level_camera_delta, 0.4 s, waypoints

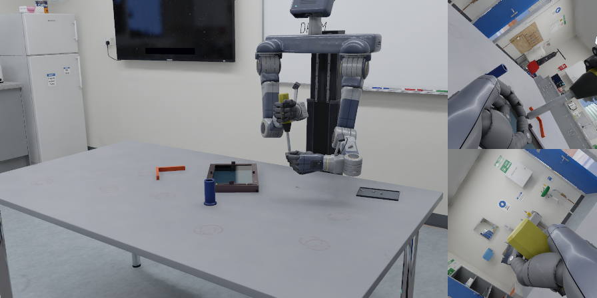R 234 262 1624, 24 -14 -96, -97 -7 -23, 0, tips 36 64 103, 20 35 71, 6 34 71, -9 29 68, -21 28 66. L 232 443 1677, -64 -8 76, 76 -4 64, 0, tips 17 -40 106, 19 -51 108, 6 -45 62, -10 -43 56, -22 -42 51. Base. Camera 602, -1 24 97, 100 2 0

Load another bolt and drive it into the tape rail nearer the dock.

R500500500500500500500t497510494i502509482m500511484r499514484l499513479 L499493503500500501500t503484490i504516487m500500500r500500500l500500500 B500500500
